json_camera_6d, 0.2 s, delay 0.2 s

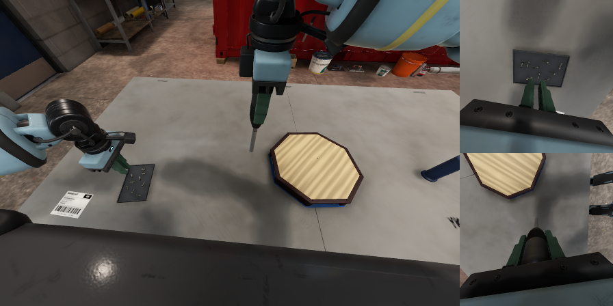R 61 -89 322, 0 59 81, -9 80 -59, 36. L -347 51 503, 0 59 81, -4 81 -59, 10. Base. Head 5 54. Camera 525, 0 -59 -81
{"right": {"position": [0.061, -0.089, 0.322], "rotation": [0.996, 0.068, -0.053, -0.087, 0.804, -0.588], "gripper": 0.036}, "left": {"position": [-0.347, 0.051, 0.503], "rotation": [0.999, 0.034, -0.022, -0.041, 0.808, -0.588], "gripper": 0.010}, "base": [0.000, 0.000, 0.000], "head": [0.086, 0.944]}

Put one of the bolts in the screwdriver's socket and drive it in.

{"right": {"position": [0.028, -0.089, 0.330], "rotation": [0.996, 0.070, -0.050, -0.086, 0.804, -0.589], "gripper": 0.000}, "left": {"position": [-0.363, 0.072, 0.514], "rotation": [0.999, -0.039, 0.029, 0.049, 0.807, -0.588], "gripper": 0.010}, "base": [0.000, 0.000, 0.000], "head": [0.086, 0.943]}
